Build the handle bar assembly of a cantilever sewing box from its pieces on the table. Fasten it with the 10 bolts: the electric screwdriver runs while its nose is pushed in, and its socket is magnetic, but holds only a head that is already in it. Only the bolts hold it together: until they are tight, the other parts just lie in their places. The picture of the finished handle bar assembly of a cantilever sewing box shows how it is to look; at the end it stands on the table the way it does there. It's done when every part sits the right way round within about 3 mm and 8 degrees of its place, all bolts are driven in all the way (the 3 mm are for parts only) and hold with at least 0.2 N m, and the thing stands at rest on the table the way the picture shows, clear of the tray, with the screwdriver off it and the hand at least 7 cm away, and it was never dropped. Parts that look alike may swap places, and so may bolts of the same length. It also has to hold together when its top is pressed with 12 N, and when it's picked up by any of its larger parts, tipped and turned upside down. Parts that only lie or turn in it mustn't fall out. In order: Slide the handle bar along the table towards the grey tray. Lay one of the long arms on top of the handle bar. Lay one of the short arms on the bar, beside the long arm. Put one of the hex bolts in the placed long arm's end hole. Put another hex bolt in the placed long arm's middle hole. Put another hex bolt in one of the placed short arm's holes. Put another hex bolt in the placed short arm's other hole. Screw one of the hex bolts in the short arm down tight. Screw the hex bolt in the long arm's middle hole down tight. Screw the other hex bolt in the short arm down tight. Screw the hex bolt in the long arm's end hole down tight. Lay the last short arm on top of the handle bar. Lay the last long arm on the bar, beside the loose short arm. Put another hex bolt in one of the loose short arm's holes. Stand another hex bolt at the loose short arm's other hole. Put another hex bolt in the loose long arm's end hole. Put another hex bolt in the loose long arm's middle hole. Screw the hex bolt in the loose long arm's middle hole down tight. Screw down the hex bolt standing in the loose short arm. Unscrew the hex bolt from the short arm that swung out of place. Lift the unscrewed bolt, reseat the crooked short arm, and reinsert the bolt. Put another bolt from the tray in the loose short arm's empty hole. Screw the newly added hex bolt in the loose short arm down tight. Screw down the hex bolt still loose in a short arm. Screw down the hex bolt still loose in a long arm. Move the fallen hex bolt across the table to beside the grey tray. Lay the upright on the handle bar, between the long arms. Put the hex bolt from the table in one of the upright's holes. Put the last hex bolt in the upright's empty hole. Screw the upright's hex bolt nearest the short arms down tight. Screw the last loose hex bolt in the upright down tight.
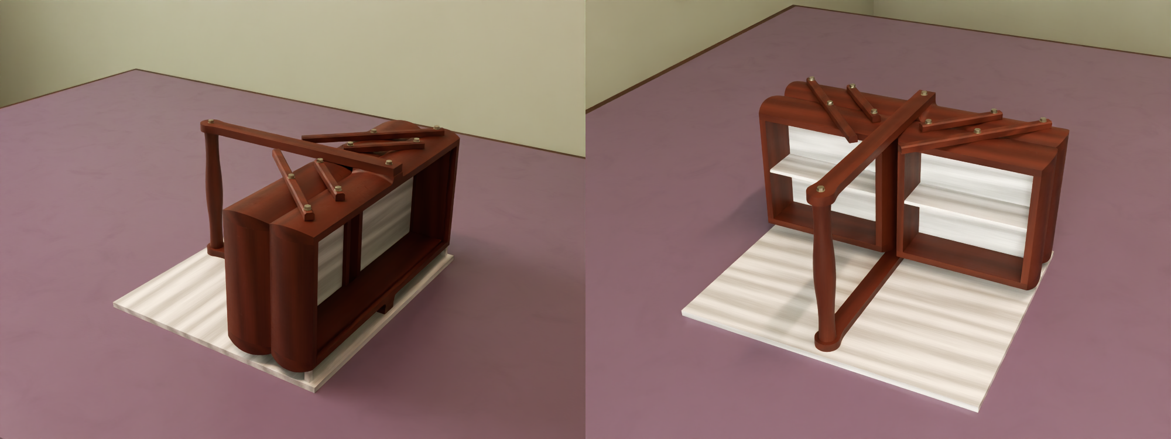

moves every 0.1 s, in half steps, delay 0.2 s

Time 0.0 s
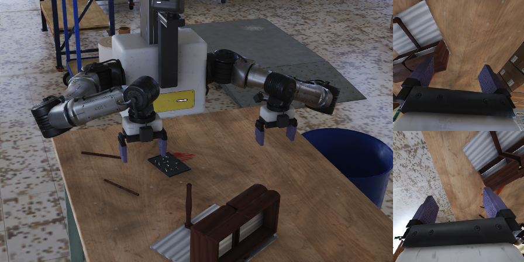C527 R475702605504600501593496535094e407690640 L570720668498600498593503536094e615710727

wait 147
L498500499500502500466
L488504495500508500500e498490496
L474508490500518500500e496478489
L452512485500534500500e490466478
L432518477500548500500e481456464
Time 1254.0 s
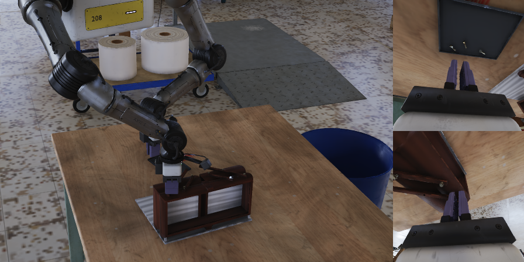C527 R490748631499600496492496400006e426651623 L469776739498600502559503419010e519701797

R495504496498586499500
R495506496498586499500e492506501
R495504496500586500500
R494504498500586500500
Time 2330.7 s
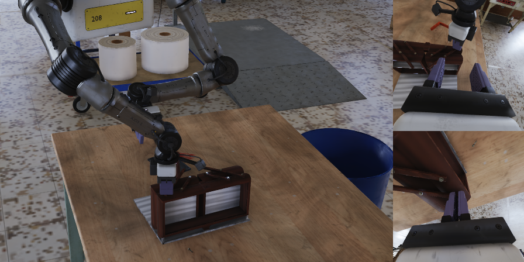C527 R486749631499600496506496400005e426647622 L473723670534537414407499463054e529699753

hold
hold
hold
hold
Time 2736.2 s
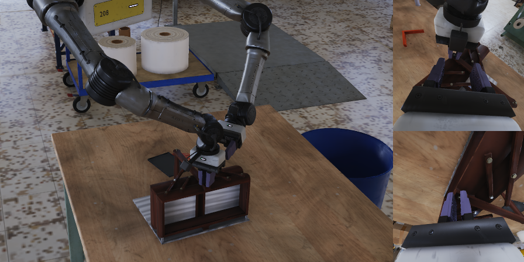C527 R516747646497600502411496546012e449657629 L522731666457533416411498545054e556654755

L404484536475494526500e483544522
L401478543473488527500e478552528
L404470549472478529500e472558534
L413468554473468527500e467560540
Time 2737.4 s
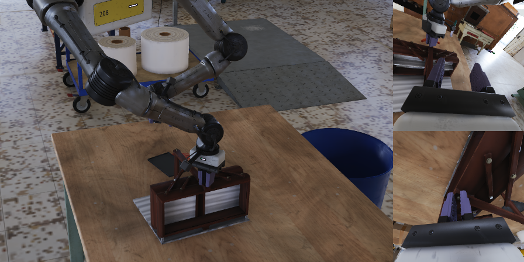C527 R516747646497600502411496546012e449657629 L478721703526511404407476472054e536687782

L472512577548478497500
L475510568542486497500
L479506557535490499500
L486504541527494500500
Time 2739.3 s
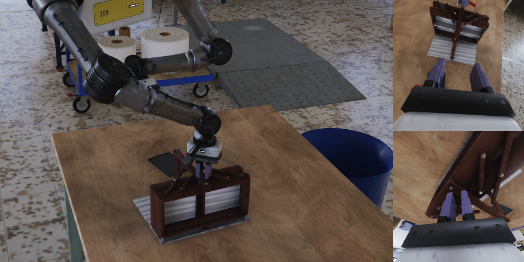C527 R511743655497600501401497511018e448654626 L470724727545551427415500447054e525693794

R458498591502396501500
R456500589500398500500e528486517
R459502586500400500500
R463502582500404500500
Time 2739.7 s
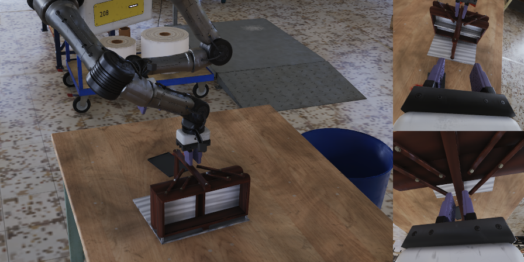C527 R500743675497600498428497431018e452651628 L470724726545551427415500447054e525694794

R465502576502414501500
R471502560502430501500
R480500544500448500500
R486500528500466500500
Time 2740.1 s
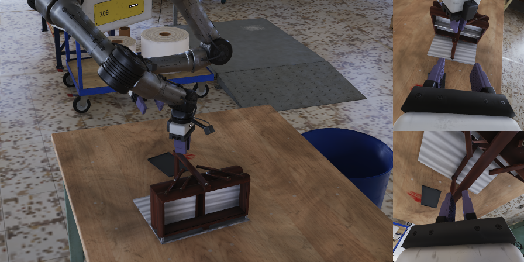C527 R494743690499600497484497401018e460649634 L470724727546551427415500447054e525693794

R491500516499480502500
hold
R500500503500498500500
hold
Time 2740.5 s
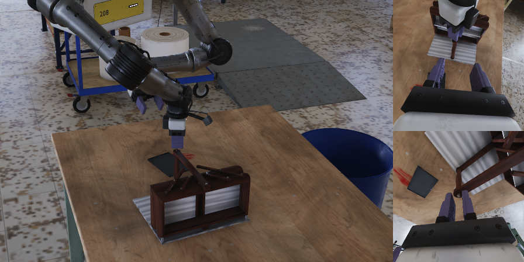C527 R492743694500600496502496400018e462649636 L470724727546551427415500447054e525693794

hold
hold
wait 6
R498502499500482500503
R498504499500442500500e500500500
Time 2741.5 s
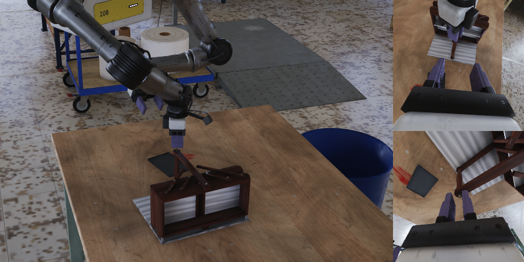C527 R492743694500600496502496400018e462649636 L470724727545551427415500447054e525693794

R498504499500414500500
R497506497500404500500
R500504497500402500503
R500504500500402500495
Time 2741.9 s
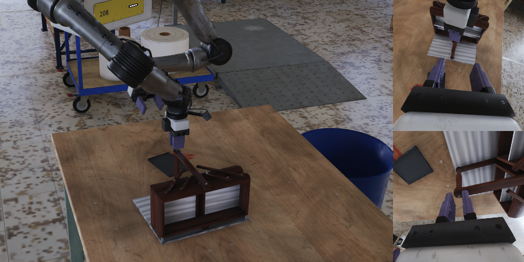C527 R493745693502600497562496422021e465646638 L470724727546551427415500447054e525693794

R500506500500420500491
R500510500500458500500
R500510500
R498508499
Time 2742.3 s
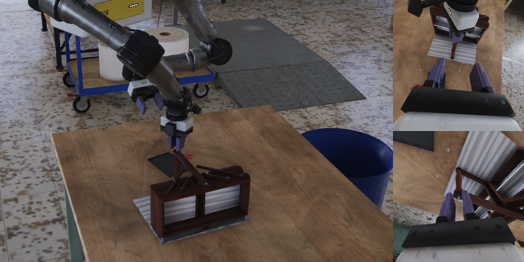C527 R493746694504600498591496458012e470641641 L470724727546551427415500447054e525693794

R500504500
R500502500
hold
hold
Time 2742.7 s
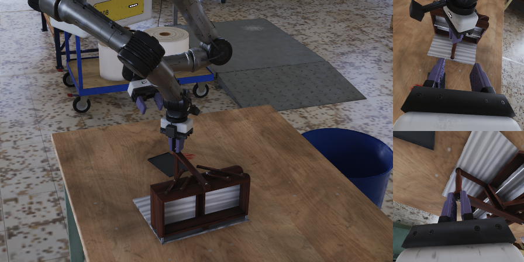C527 R493747694504600498590496457012e469642642 L470724727545551427415500447054e525693794

R500500500500500500488
hold
hold
hold
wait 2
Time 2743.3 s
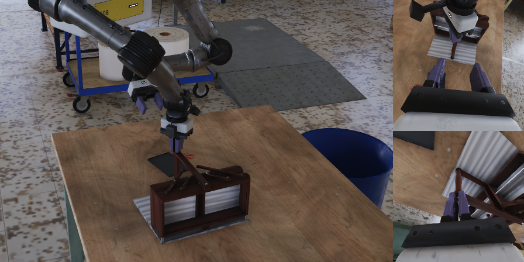C527 R493747694504600498590496458006e469642642 L470724726546551427415500447054e525693794

hold
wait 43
R498500499502532501500
R498500499502580501500
R499500502500610500500e457550473
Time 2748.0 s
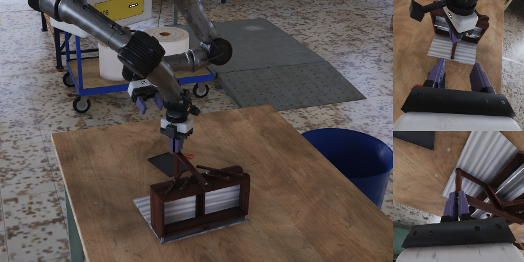C527 R493747694503600498586496449006e469643641 L470724727546551427415500447054e525693794

R499500502500618500500e442568472
R500500500500618500500
R500500500500618500500
R498500499500618500500
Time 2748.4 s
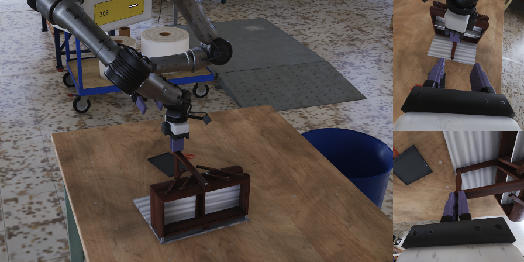C527 R492747693500600496518496402006e458655636 L470724726545552427415500447054e525693794

R498500499500618500500
R498500499500618500500
R498500499500620500500
R498500499500620500500
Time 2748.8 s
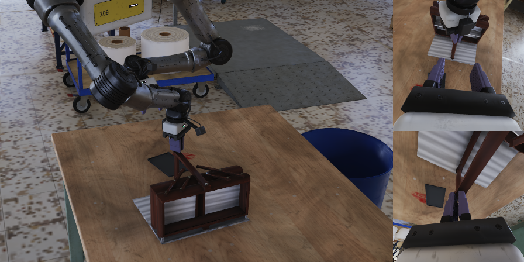C527 R490747695497600498427497432006e449666635 L470724727545552427415500447054e525693794

R498500499499618502500
R498500499499618502500
R500500497500620500500
R500500497500620500500
